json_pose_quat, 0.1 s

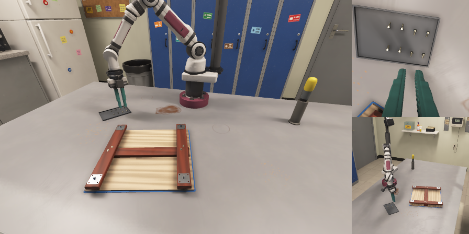R 237 -324 57, 8 7 -99, -80 60 -2, 15. Camera 867 158 434, -81 -26 -52, -29 96 -2
{"arm": {"position": [0.237, -0.324, 0.057], "rotation": [0.053, -0.446, 0.893, 0.013], "gripper": 0.015}}

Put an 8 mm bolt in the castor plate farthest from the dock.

{"arm": {"position": [0.218, -0.347, 0.046], "rotation": [0.061, -0.418, 0.906, 0.023]}}
